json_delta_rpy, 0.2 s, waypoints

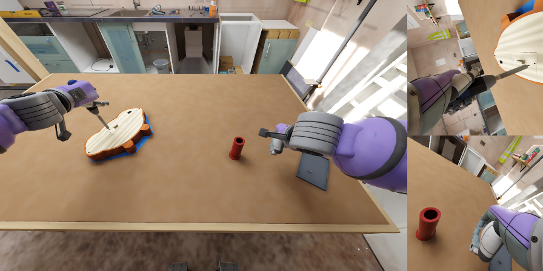R 450 -234 859, 0 0 -100, 91 -40 0, 0, tips 18 39 106, 20 50 107, 7 44 71, -10 41 63. L 610 439 960, 60 71 -37, -76 65 4, 0, tips 64 -97 79, 21 -30 74, 5 -28 62, -11 -27 54. Base. Head 0 50. Camera 180 0 1249, 64 0 -77, 0 -100 0

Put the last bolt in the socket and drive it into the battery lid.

{"right": {"position": {"x": -13.0, "y": -42.0, "z": -19.0}, "rotation": {"roll": 0.0, "pitch": 0.0, "yaw": -4.0}, "thumb": {"thumb_x": -0.5, "thumb_y": 0.7, "thumb_z": -0.5}, "index": {"index_x": 0.1, "index_y": -0.9, "index_z": -0.5}, "middle": {"middle_x": 0.0, "middle_y": 0.1, "middle_z": -0.6}, "ring": {"ring_x": 0.0, "ring_y": -0.2, "ring_z": -0.6}}, "left": {"position": {"x": -0.3, "y": -0.2, "z": 0.6}, "rotation": {"roll": -0.2, "pitch": 0.2, "yaw": 0.0}, "thumb": {"thumb_x": 0.2, "thumb_y": 0.6, "thumb_z": 0.5}, "index": {"index_x": 0.6, "index_y": -1.5, "index_z": -7.1}, "middle": {"middle_x": 0.1, "middle_y": -3.4, "middle_z": -3.5}, "ring": {"ring_x": -0.2, "ring_y": -3.2, "ring_z": -3.4}}, "base": {"forward": 0.0, "left": -0.2, "turn_left": 0.0}}
